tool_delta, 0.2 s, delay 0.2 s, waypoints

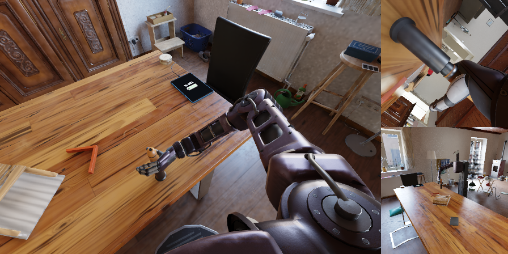R -168 561 270, -98 7 21, -20 6 -98, 73, tips 12 -3 104, 18 82 105, 3 82 105, -11 82 102, -23 82 89. Base. Head -24 53. Camera 685, 0 80 60, 100 0 0

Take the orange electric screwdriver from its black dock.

R500494499500500500499t500501500i500500500m500499500r500501500l499502499 B500499500
